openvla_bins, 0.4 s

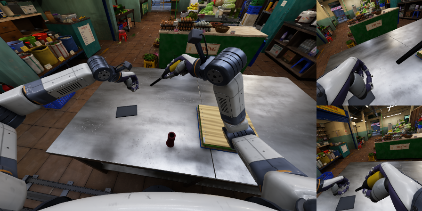R 43 -140 445, -71 25 66, 23 -80 55, 27, tips 15 24 124, 23 65 126, 5 67 125, -10 43 56, -22 42 51. L -117 -90 587, 35 66 67, -16 75 -65, 0, tips 17 -40 106, 19 -53 107, 6 -45 65, -10 -42 57, -22 -41 52. Base. Head 0 48. Camera 601, 0 -67 -74

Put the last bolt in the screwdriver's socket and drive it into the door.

128 128 128 128 128 128 31 128 128 128 128 128 128 128 128 128 128 128 128 128 128 128 127 135 136 117 166 112 0 128 128 128 128 128 128 128 128 128 128 128 128 128 128 128 128 128 128 128 128
